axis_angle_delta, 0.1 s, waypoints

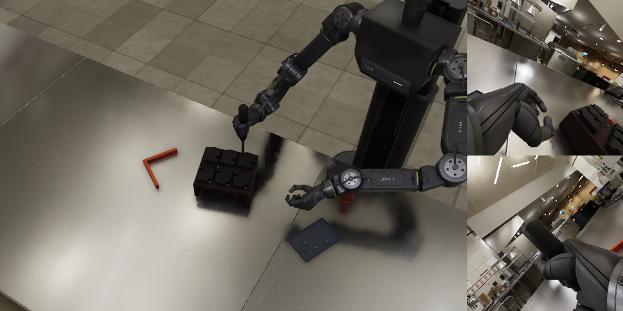R 629 -172 244, 64 76 8, 75 -65 14, 0, tips 30 55 86, 17 30 60, 5 28 60, -8 25 56, -18 25 53. L 626 16 104, 25 -89 -37, -95 -30 7, 3, tips 15 -28 90, 15 -50 92, 5 -36 62, -8 -34 55, -18 -32 50. Base. Camera 1361 515 1326, -45 -46 -76, -71 71 0

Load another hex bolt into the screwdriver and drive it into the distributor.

right position: 0.0 0.0 -0.1; rotation: 0.76 0.65 0.00 0.4; thumb: -0.1 0.4 -0.3; index: 0.1 0.7 -1.4; middle: 0.0 0.9 -1.0; ring: -0.2 1.2 -1.2; little: -0.1 1.0 -1.7
left position: 0.0 0.0 0.0; rotation: 0.67 0.69 0.26 0.4; gripper: 0.2; thumb: 0.0 0.0 0.0; index: 0.0 0.0 0.0; middle: 0.0 0.0 0.0; ring: 0.0 0.0 0.0; little: 0.0 0.0 -0.1
base: 0.0 0.1 -0.1
